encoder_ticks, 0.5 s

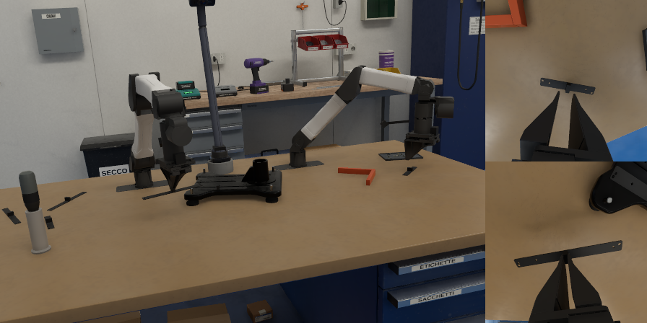R joints 12 32 69 79 89 -4, 418 -221 858, -1 1 -100, -28 96 1, 7. L joints -51 44 58 78 89 -13, 310 625 816, 0 -2 -100, -62 78 -2, 22. Camera 1686 -300 1251, -94 22 -26, 24 97 -6
2190,2410,2832,2951,3062,2003,7,1464,2550,2712,2938,3063,1902,22

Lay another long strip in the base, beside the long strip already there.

2322,2349,2875,2964,3062,2323,0,1464,2550,2712,2938,3063,1902,22
